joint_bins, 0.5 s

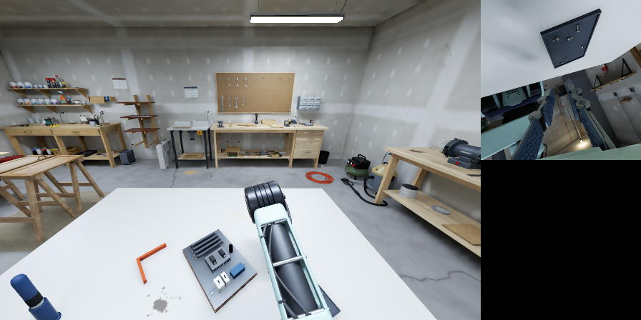R joints -15 60 -15 83 -16 95 -15, 385 -87 96, -75 -48 -45, 47 -87 15, 28. Torso joints 306. Base. Camera 12 135 721, 93 0 -37, 0 -100 0

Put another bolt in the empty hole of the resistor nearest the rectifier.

145 159 129 120 111 126 97 52 128 128 128 128
